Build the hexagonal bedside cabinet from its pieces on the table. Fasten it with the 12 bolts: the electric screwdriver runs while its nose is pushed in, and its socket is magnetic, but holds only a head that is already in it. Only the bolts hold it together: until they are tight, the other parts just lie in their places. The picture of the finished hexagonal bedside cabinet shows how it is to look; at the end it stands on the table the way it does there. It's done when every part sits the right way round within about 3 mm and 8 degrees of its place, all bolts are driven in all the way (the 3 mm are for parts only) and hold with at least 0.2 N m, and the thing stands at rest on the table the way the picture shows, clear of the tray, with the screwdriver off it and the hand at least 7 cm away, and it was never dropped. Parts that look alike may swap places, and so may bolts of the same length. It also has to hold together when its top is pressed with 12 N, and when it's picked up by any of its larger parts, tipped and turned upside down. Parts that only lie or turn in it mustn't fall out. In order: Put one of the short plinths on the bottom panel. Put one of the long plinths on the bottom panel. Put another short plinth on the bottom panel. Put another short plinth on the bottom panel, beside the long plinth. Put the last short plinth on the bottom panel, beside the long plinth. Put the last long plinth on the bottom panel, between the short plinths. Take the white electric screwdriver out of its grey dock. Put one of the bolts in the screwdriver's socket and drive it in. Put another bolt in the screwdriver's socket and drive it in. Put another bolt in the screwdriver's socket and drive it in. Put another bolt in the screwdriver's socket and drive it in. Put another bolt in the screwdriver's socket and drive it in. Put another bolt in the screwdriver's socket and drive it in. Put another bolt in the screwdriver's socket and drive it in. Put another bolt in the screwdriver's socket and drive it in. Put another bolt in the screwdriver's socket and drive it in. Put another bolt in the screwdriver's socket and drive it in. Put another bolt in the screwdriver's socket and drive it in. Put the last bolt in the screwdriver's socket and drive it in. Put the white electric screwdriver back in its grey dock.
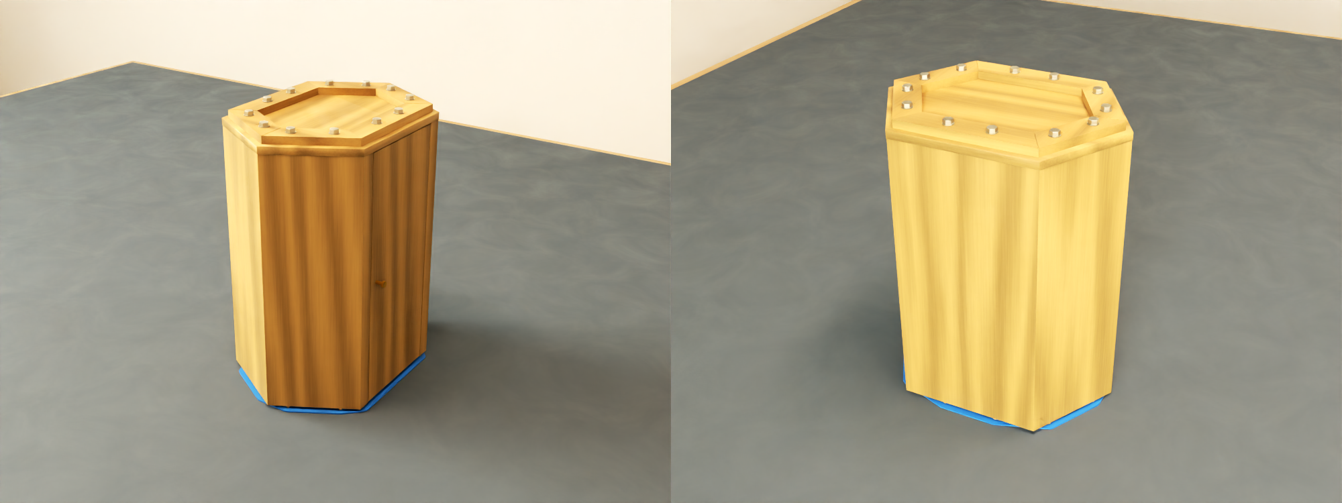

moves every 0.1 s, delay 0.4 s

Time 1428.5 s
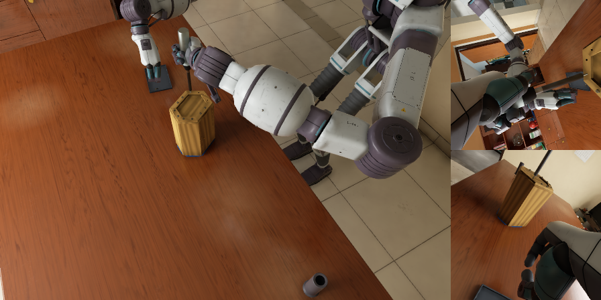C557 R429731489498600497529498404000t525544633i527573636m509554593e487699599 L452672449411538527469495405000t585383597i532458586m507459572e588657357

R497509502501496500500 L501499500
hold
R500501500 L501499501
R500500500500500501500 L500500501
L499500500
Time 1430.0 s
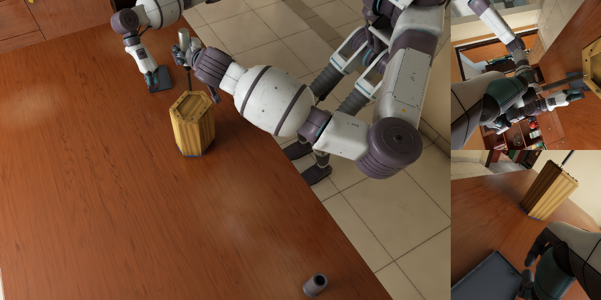C557 R422745494497600497551499414000t525544633i527573636m509554593e485700593 L452672449411538527469495405000t585383597i532458586m507459572e588657357

L501500500
hold
hold
hold
hold
hold
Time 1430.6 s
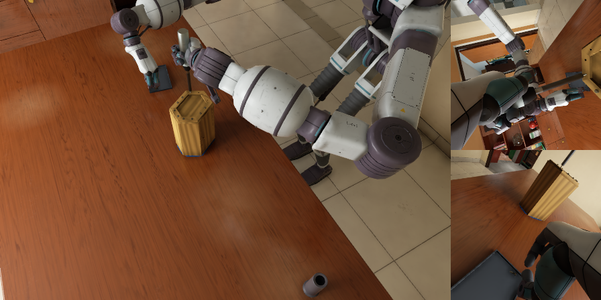C557 R422745494497600497551499414000t525544633i527573636m509554593e485700593 L452672449411538527469495405000t585383597i532458586m507459572e588658357

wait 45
R501503500499500499500
R501507501498499497500
R501513502497498495500
R501518502497497495500
R502519500498498496500
R501514499499499498500
R500508500499500499500
R499504501499502500500
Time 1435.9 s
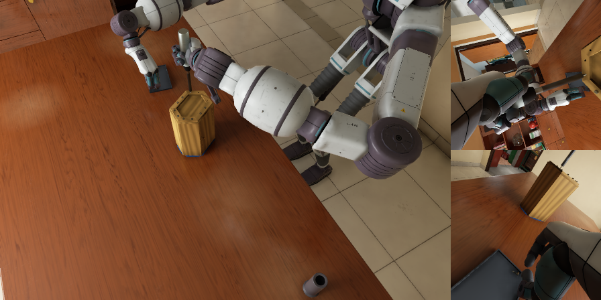C557 R423747494501600494552494415000t525544633i527573636m509554593e486701592 L452672449411538527469495405000t585383597i532458586m507459572e588658357

R499502503498507499500
R499501505497512499500
R499501506497517499500
R498500506498519500500
R499500505500520500500e512501526
